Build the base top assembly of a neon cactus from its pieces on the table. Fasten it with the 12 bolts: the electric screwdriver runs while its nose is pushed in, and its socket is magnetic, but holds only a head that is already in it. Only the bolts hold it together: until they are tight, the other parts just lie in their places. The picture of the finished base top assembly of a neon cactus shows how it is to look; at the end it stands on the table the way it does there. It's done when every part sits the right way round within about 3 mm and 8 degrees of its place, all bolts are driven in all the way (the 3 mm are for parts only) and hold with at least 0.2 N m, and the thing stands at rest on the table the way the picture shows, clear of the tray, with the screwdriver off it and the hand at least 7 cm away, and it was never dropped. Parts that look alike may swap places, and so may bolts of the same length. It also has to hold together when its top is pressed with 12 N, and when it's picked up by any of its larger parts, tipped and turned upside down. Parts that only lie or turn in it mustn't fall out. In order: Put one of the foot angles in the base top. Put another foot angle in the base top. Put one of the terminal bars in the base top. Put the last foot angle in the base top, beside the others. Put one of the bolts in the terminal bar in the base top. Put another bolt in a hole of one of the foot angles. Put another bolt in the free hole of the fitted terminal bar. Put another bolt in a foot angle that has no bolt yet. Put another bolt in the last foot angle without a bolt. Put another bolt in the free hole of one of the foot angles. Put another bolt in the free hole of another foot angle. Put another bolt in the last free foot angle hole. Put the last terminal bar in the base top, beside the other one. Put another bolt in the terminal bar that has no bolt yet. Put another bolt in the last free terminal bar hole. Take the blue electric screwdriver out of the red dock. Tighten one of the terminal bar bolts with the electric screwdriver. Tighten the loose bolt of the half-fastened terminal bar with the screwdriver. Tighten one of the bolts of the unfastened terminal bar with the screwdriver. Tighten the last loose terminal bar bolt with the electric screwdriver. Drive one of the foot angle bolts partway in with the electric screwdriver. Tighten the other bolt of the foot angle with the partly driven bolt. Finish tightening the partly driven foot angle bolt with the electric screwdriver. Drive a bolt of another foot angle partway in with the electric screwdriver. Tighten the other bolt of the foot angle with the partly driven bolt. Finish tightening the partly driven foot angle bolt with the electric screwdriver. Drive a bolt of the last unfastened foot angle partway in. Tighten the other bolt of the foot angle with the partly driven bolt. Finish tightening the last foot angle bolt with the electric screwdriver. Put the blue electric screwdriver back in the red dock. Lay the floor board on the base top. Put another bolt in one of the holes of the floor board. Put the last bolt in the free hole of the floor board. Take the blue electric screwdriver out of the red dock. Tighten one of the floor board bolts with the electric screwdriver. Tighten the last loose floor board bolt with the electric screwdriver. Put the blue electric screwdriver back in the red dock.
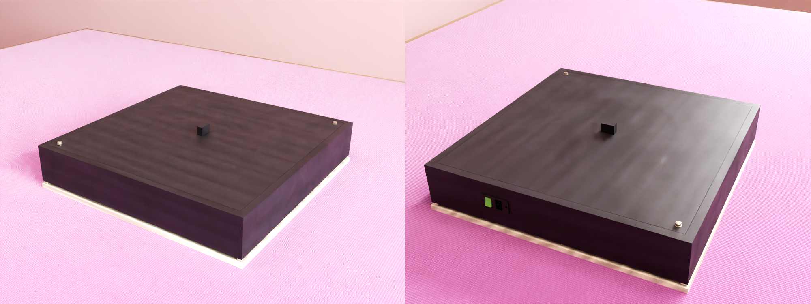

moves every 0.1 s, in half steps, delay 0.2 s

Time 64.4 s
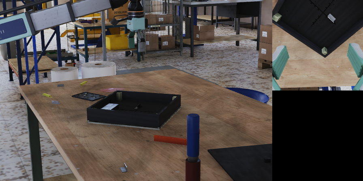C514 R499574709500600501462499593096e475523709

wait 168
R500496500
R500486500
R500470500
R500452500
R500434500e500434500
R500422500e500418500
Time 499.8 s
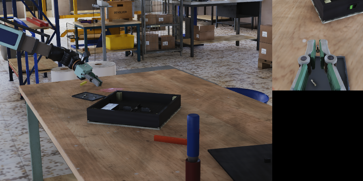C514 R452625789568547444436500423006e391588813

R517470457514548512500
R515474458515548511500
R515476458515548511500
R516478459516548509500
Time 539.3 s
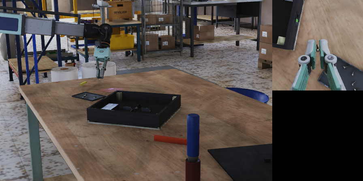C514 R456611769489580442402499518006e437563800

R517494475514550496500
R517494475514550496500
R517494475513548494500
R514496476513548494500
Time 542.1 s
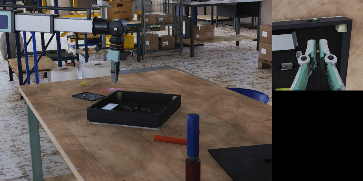C514 R474610742491599508542496591006e456552743

R518506473494548487500
R518506471491550488500
R520506472490550490500
R518508471490550490500
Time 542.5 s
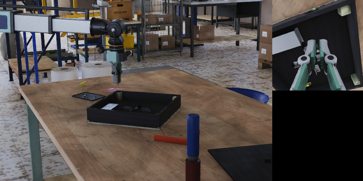C514 R477611738499600506563496577006e453552741

R518510473490548490500
R516512472489548491500
R516514472486548492500
R518514471486550492500
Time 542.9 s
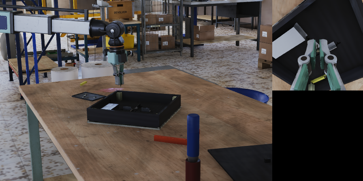C514 R479612734505600500581496558006e453553740

R520516472486550492500
R520520472488550493500
R518526471487548495500
R516534472488544498500
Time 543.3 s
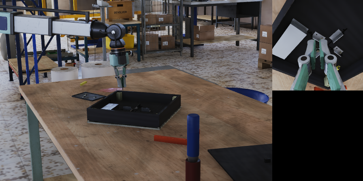C514 R482614730508599491593496535006e454555740

R513542477489536499500
R507546483492524498500
R505546491
R502538497498506499500
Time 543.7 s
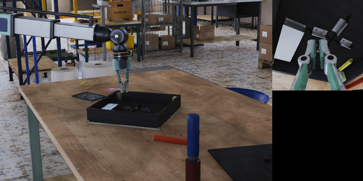C514 R485620726506598484599496514006e457560740

R500530500
R500520500
R498512499
hold
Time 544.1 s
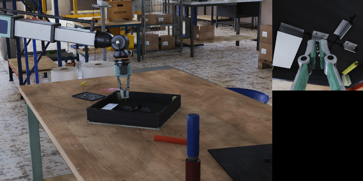C514 R485625725506598482599496510006e458566740

R500504500
hold
hold
hold
hold
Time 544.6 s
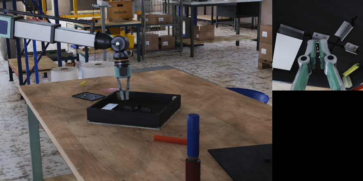C514 R485627725506598482599496510006e457567740

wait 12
R500506500
R500514500
R500522500
R500526500
R499526502
R499524502
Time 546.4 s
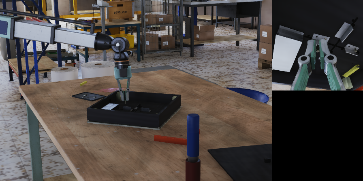C514 R485628725506598482599496510006e458568740

R500520500
R500516500
R500512500
hold
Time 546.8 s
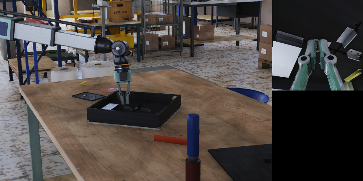C514 R485632725506598482599496510006e458572741

hold
hold
hold
hold
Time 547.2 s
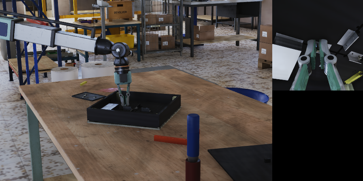C514 R485634725506598482599496510006e458573741

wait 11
R500500500498500499500
hold
hold
hold
hold
hold
hold
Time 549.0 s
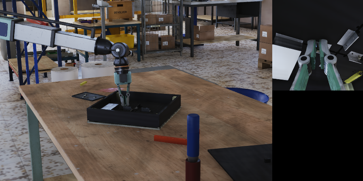C514 R485634725507598482599495510006e457573741

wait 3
R500502500
R500504500
hold
R500504500
R500504500
R500504500501500498500
R500504500505500496500
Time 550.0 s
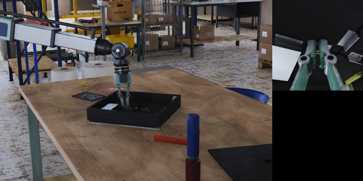C514 R485634725507598482599495510006e457574741

R498504499506500494500
R498504499507500495500
R500504500507500495500
R501504498
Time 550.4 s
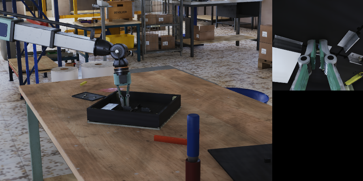C514 R485635725508598483599493510006e457574740

R500504500
R500504500
R500504500
R500504500
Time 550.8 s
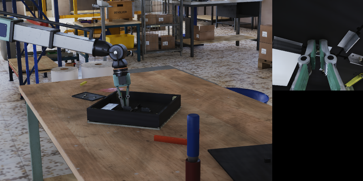C514 R485635725510599486599491509006e455574739

R500504500
R500504500
hold
R500500500
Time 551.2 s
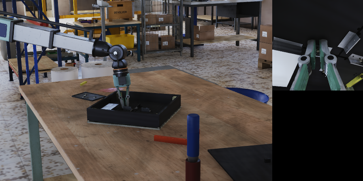C514 R485636725510598486599491509006e455575739

hold
hold
hold
hold
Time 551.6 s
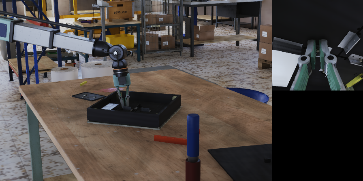C514 R485636725510599486599491509006e455575739

R500500500500500500514
R500500500500500500504
hold
hold
